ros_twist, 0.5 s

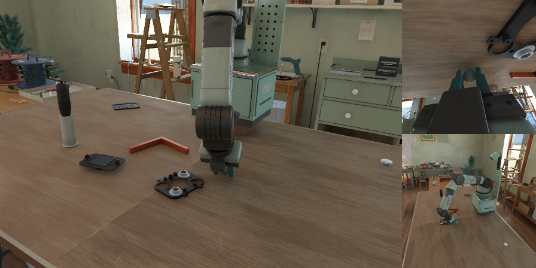R 363 160 24, -58 -16 -80, 26 -97 0, 30. Camera 1023 478 414, -80 -48 -37, -52 85 3

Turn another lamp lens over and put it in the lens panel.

twist: {linear: {x: -0.003, y: 0.000, z: -0.010}, angular: {x: 0.00, y: 0.01, z: 0.00}}
gripper: {position: 0.025}
